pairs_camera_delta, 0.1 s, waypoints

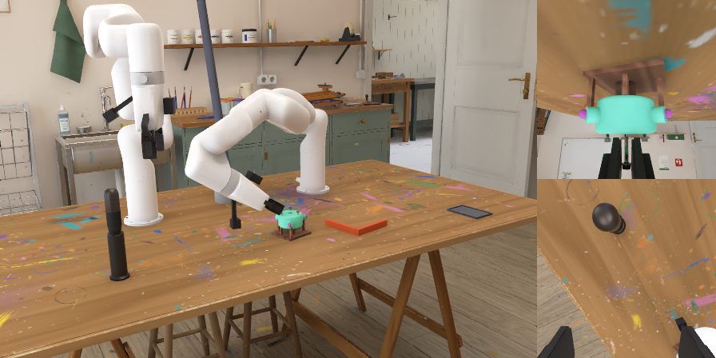R -269 -70 1199, 3 97 24, -3 -24 97, 86. L 15 78 1458, 77 43 47, -42 -21 88, 8. Camera 516, -3 -97 -24

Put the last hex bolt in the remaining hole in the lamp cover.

R: position x=+0 y=+0 z=+0 rotation rx=+0.3 ry=+0.5 rz=-0.4 | L: position x=+1 y=+3 z=+1 rotation rx=+0.0 ry=+0.5 rz=+0.1 grip=-3
